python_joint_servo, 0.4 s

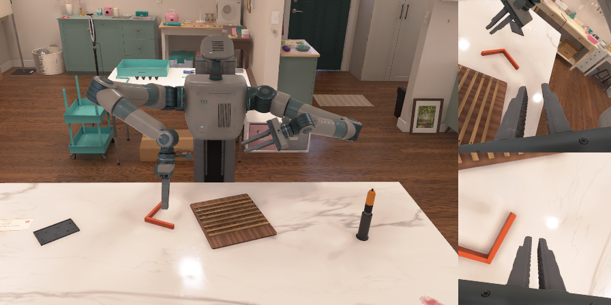R joints 116 34 -125 109 -96 61 -13, 665 -201 883, 34 -5 -94, 94 -3 35, 11. L joints 62 65 -50 129 -55 52 9, 448 121 1028, -1 -91 -42, -70 -29 65, 24. Torso joints 592. Base. Camera 1974 -41 1775, -89 5 -45, 5 100 3
right.servo_j([2.030, 0.593, -2.173, 1.895, -1.679, 1.073, -0.235])
right.gripper.move(0.011)
left.servo_j([1.085, 1.133, -0.865, 2.258, -0.953, 0.913, 0.150])
left.gripper.move(0.024)
torso.move(0.592)
base.move(0.000, 0.000, 0.000)

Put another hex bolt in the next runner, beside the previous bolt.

right.servo_j([2.013, 0.902, -2.145, 1.909, -1.799, 0.936, -0.207])
left.servo_j([1.082, 1.133, -0.866, 2.258, -0.955, 0.912, 0.148])
torso.move(0.594)
